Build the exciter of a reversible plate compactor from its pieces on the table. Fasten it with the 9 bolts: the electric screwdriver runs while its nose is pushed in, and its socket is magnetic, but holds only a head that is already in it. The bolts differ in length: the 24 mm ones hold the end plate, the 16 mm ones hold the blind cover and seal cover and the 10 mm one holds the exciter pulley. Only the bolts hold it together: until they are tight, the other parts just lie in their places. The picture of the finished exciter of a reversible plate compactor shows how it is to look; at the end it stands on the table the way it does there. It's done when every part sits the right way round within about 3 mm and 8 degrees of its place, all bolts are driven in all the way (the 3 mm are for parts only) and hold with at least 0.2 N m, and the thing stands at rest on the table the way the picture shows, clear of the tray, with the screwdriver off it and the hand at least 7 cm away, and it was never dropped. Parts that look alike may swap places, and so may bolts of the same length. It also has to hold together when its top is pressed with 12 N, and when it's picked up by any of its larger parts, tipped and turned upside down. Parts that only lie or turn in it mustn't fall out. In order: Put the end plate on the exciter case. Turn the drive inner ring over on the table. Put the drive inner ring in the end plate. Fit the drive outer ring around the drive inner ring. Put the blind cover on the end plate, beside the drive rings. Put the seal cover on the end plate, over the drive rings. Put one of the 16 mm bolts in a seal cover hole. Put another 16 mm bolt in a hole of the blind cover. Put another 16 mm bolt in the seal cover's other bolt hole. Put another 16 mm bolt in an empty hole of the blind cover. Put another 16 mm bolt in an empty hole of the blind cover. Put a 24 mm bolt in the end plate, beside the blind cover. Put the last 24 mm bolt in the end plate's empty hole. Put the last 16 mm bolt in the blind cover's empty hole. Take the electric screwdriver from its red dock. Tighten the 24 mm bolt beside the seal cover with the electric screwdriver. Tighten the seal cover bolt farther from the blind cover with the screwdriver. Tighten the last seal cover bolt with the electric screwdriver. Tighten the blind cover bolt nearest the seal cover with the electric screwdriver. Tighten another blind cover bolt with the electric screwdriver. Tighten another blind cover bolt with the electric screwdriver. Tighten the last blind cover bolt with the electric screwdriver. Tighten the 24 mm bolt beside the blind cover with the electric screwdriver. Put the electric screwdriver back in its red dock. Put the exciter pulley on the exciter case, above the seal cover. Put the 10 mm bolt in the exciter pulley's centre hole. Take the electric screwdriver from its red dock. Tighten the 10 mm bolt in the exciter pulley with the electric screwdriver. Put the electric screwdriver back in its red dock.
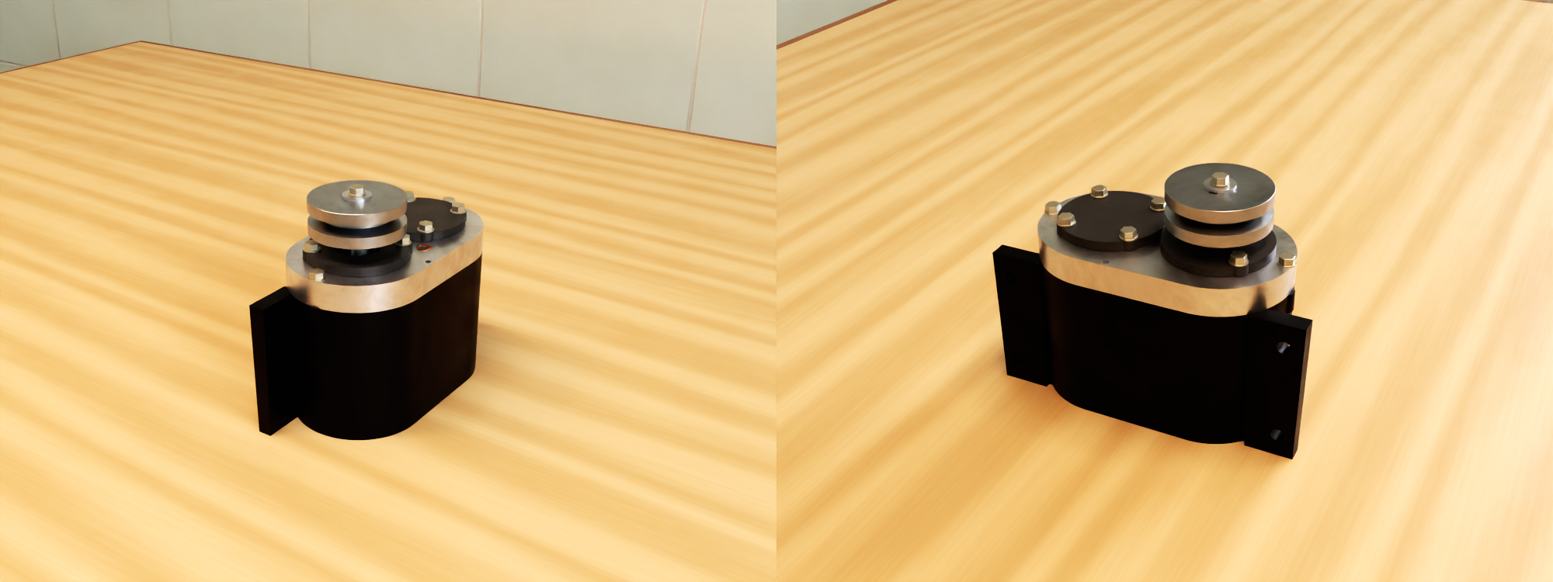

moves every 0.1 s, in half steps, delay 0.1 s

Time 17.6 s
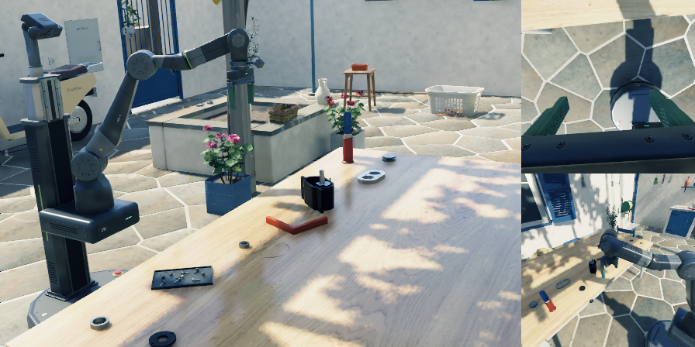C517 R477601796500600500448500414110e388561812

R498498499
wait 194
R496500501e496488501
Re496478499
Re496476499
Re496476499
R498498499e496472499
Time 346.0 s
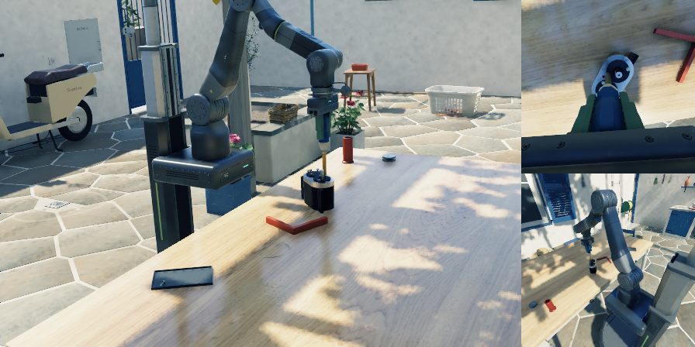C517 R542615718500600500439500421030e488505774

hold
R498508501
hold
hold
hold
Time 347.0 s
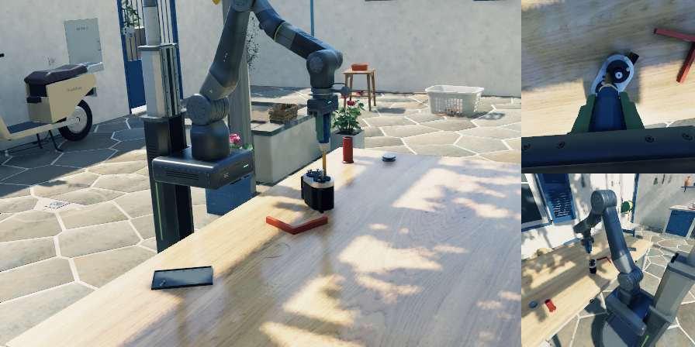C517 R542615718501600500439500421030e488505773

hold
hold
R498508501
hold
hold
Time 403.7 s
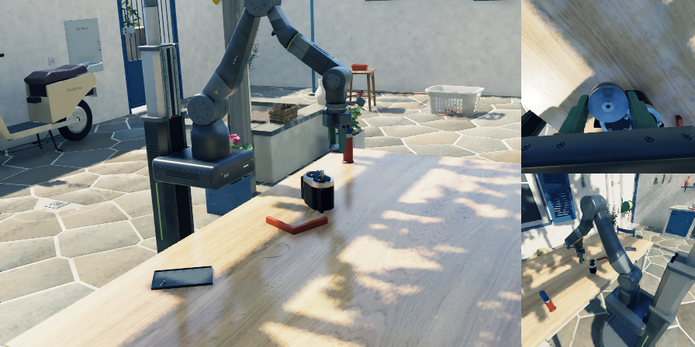C517 R553631736500600500539500408051e499510779

R448486417500510500500
R448486423499510502500
R456494437498508501500
R469506455500506500500
R484524473
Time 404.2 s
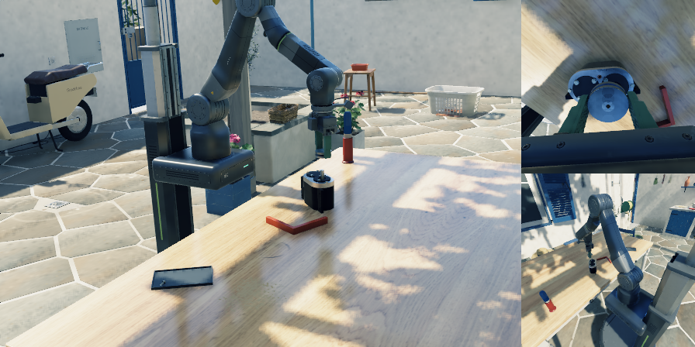C517 R540629716500600500531500405051e494510769

R495540489
R499540498
R501528502
R499514502
hold
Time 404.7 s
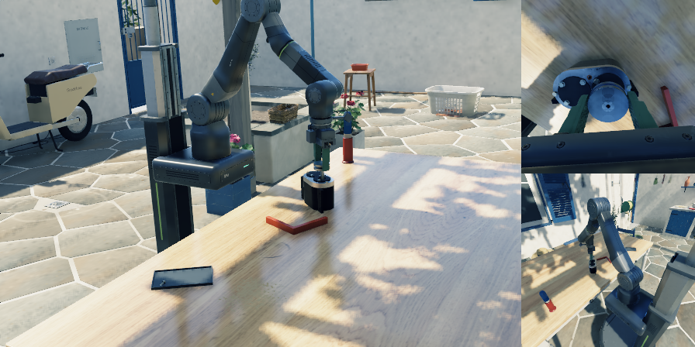C517 R540638713500600501530501405051e497514764

hold
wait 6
R498500501499498498500
R498504501
R498506501
hold
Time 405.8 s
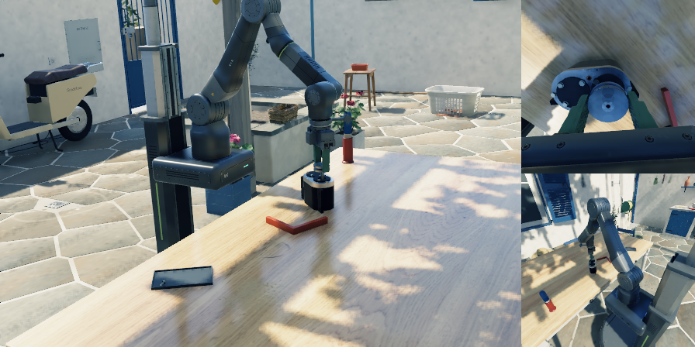C517 R539639713501600500531500405051e498514763

hold
hold
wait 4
R499502502
R499510502
R499514502
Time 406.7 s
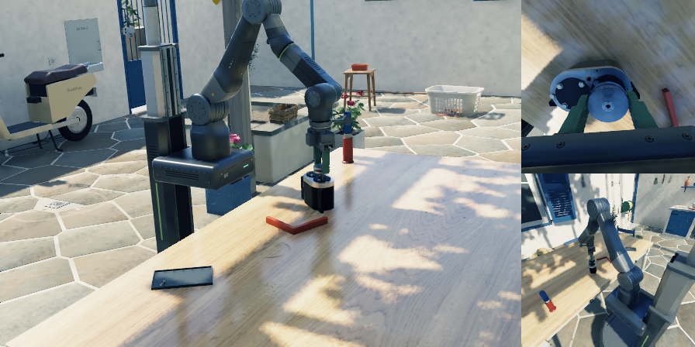C517 R539640713501600500531500405051e498515763

R499512502
R499508502
R499506502500500500515
R499502502500500500508
hold
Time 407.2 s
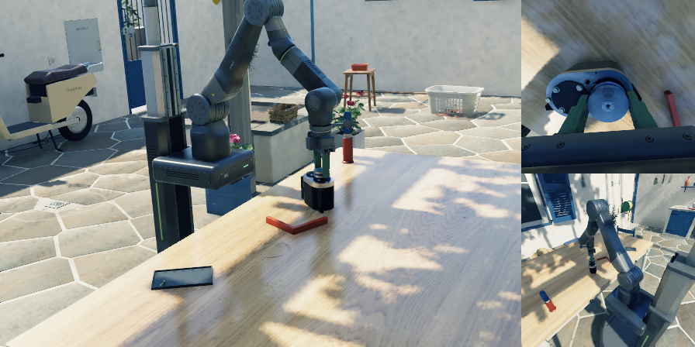C517 R539643713501600500531500405053e500516762

hold
hold
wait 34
R501490502
R500478500
R498466501
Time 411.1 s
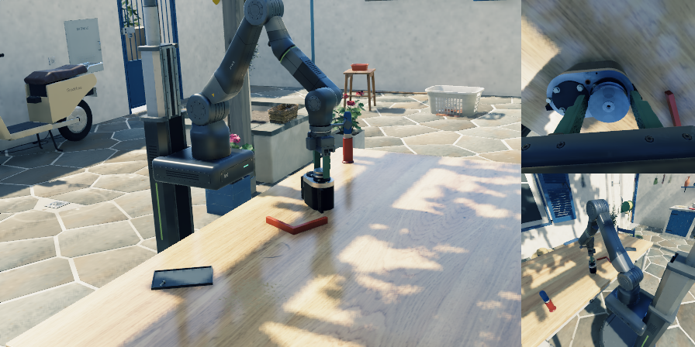C517 R540643713500600500531500405059e500516762

R496456501
R496452501
R498456501
R501466502
R501474502
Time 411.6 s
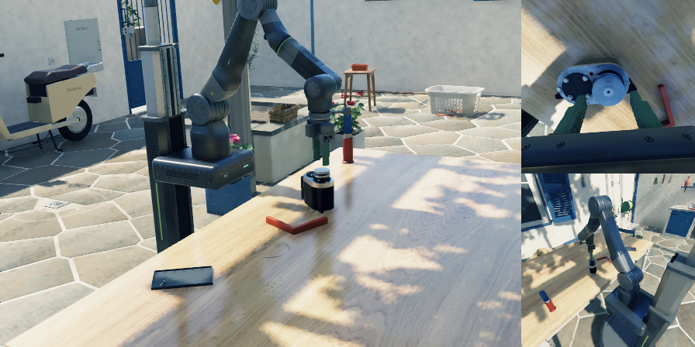C517 R539631713501600500531500405059e494511766

R499484502
hold
hold
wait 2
B500497500
B500487500
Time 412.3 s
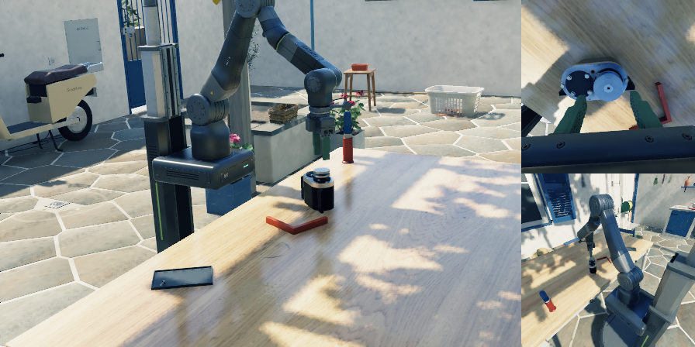C517 R539629713500600500531500405059e493510767

B501472500
B501458500
B501448500
B501443500
B501442500
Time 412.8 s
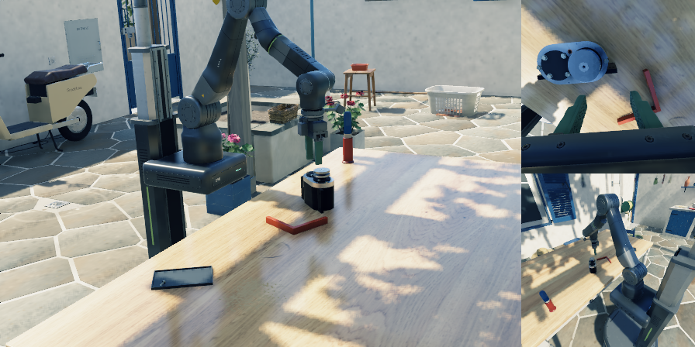C517 R531629699500600500531500405059e484510752

B501447500
B501456500
B501468500
R501498504 B500483500
hold
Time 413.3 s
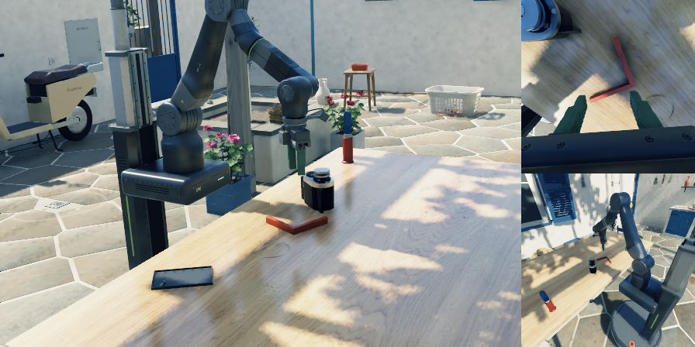C517 R517629675501600500531500405059e471510729

hold
hold
hold
hold
hold
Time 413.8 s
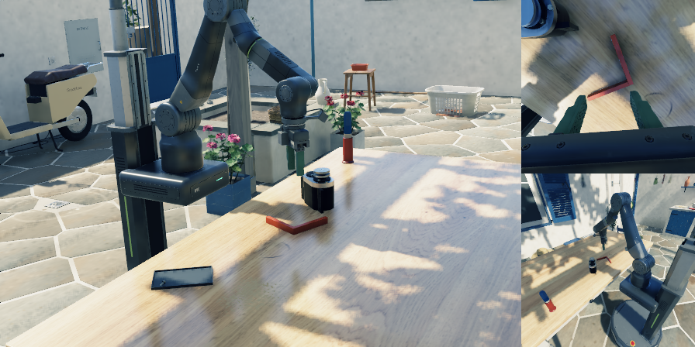C517 R517629676500600500531500405059e471510729

hold
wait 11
R498496501
R496484501
R493470498500504500460
R485464492500510500460
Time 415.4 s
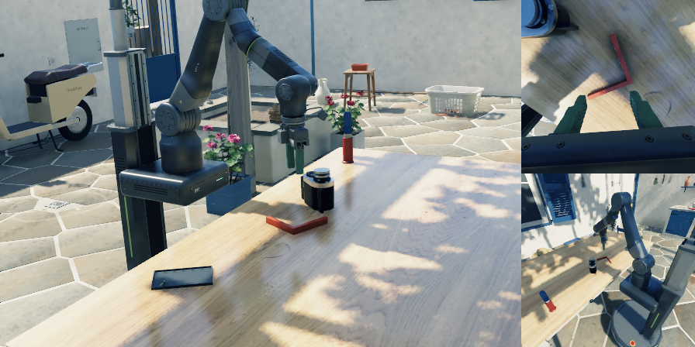C517 R517626675500600500531500405059e470510730

R476468482500518500460
R464484468498530501500
R452500455498542501462
R438512442498552501500
R430518434498558501500
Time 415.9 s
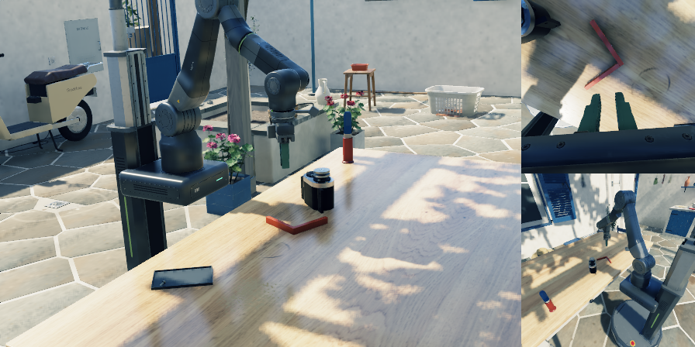C517 R508622667500600499504499400019e465508728

R426520433498560501500
R428518433498560501500
R430518434498560501500
R432520436498560501500
R433522438498560499500
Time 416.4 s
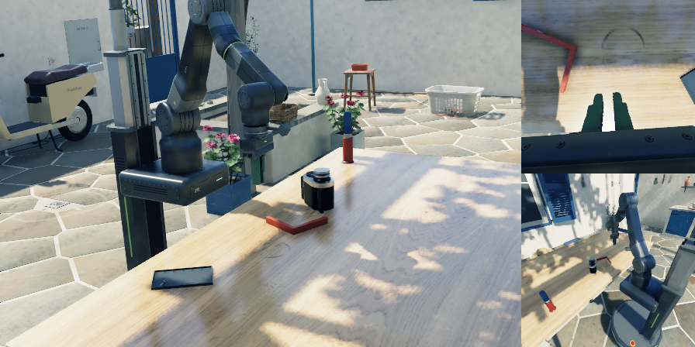C517 R488628648499600499449498414013e460511717

R435524437496558499500
R437524436496558501500
R437526436498558501500
R432528436498558499500
R431528436496558499500
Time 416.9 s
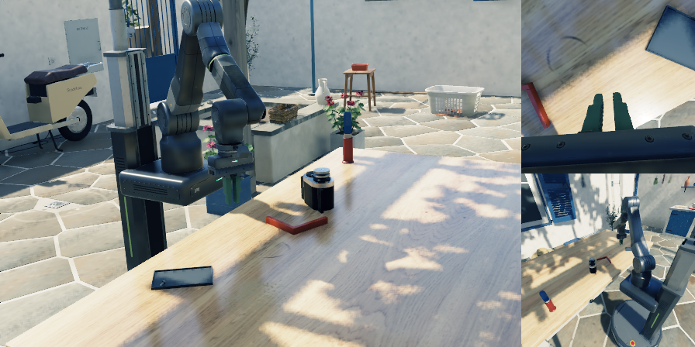C517 R471635630499600497411498454013e455517703

R433528438496558501500
R437532436498558501500
R437534436498558499500
R437534436496558499500
R437532436496556501500
